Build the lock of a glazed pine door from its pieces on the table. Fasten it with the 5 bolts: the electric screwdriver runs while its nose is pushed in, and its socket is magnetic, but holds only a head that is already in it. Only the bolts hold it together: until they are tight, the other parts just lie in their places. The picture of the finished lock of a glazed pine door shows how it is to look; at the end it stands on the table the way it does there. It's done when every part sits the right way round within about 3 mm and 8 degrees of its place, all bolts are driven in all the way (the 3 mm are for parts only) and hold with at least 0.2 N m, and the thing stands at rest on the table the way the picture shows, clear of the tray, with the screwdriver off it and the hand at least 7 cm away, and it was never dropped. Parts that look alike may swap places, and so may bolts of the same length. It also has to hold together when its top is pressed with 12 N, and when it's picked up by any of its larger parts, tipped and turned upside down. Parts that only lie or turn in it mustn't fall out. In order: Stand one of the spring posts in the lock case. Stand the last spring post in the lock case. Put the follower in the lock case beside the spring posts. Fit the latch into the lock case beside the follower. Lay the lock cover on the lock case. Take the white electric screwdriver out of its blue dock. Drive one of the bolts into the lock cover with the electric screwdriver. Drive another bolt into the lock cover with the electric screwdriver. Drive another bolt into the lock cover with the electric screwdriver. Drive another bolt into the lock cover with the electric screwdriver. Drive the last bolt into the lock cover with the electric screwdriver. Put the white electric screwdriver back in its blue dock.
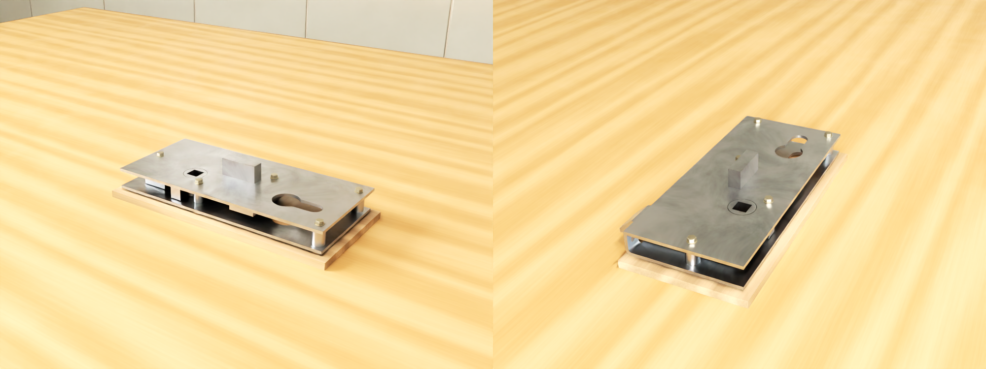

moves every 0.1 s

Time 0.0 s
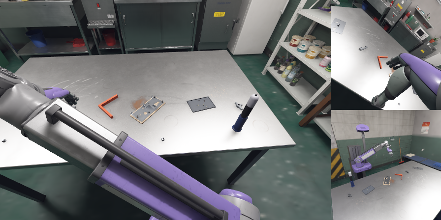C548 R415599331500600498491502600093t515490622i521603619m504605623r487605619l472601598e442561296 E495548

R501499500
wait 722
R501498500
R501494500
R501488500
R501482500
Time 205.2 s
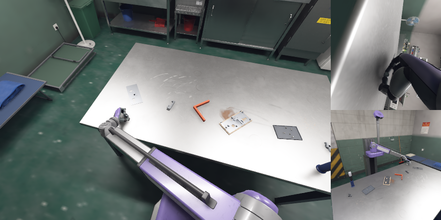C556 R437724390571555544447500585000t518534604i519560604m507534578r492530571l483531563e436681331 E517555

R501502500503497494500
R501502500503498497500
R501502500502499498500
hold
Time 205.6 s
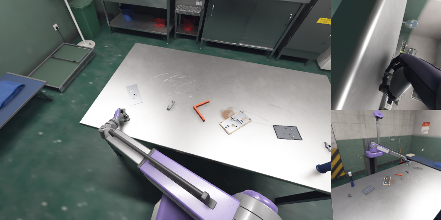C556 R437724391572550548445500583000t518535604i519560604m507534578r492530571l483531563e436684330 E517555

hold
Ri500498499r500500499
Ri500499500r500500499
Rt500499500i500501500r499500500l499500500
Rr499500500l499500500
Rt500498500i500502500r500500499l501500500
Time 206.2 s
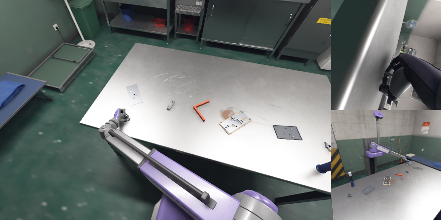C556 R437724391572550548445500583000t517534604i519561604m507534578r491530571l482531563e436685330 E517555

Rt500498500i500502501r501500500l501500500
Rt500495500i499505501
Rt500492501i499510502m500501503r500500503l500501502
Rt500492501i498511502r499501503
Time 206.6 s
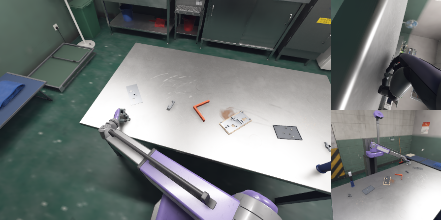C556 R437724390572550548445500583005t517529603i518564604m507534579r492530572l482531564e436685330 E517555

Rt500494501i499510502m500502504r499501503l500501504
Rt500496501m500501503r499501504l500501505
Rt501500501i500501501m499502506r500501504l500501505
Rt501503499i500497499m499501503r500500501l500500503
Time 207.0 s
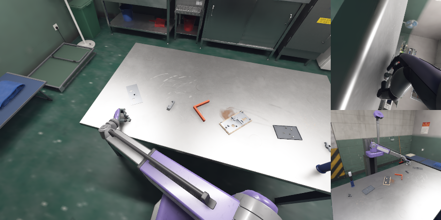C556 R437724390572550548445500583015t516524604i517572605m507535584r491531577l482532568e436685330 E517555

Rm500499499r500499497l501499499
Rm500498496r500499496l501499497
Rm500498496r500499496l501499497
Rt501501500i500498500m500499496r500499496l501500497
Rr500499496
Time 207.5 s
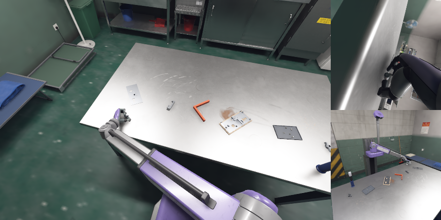C556 R437724391572550548445500583010t516527603i517570605m506534580r491530573l483531565e436685330 E517555

Ri500498500m500500497
Rt501501500i500497499r500500497
Rt501502500l501500500
hold
Ri500498500
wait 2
Rt501501500i500498500
Rm500500501r500500499
Ri500499500m500500502r499500500l500500502
Rt501500501m500500503r500500501
Rm500501503r500500502l500501503
Rt501499501m500501503l501501503
Rm500501503r500501502l500501503
hold
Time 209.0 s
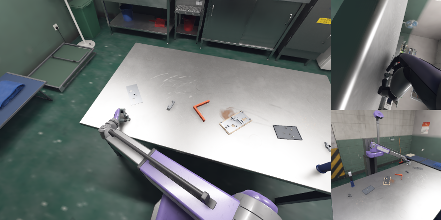C556 R437724391572550548445500583007t517529603i518568605m506534583r492530575l482532567e436685330 E517555

Rm500501502l500500502
Rr500500501l500500502
Ri500500501
Ri500500501m500501501
R499499499i500501500
R498498498i500500499
R496494498498500502500m500500501
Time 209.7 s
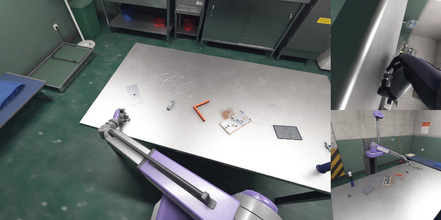C556 R436724390572550548445500583009t517528604i518568605m507536585r492531576l482531569e435684329 E517555

R496491499496501503500t501499500i500500501m500500502r500501502l500501502
R498488501493502505500t500499500i500500501
R501488503490504507500
R504487506487504510500
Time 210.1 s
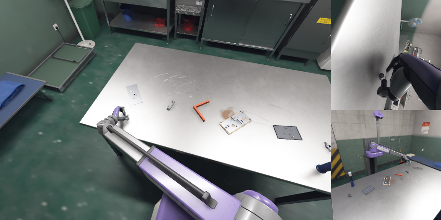C555 R433719395570560540448505585010t518527604i518568606m507536586r492532578l482532570e432676337 E517555

R506488507485504512500
R507489508484504513500
R505491507484503514500
R504492506484502514500
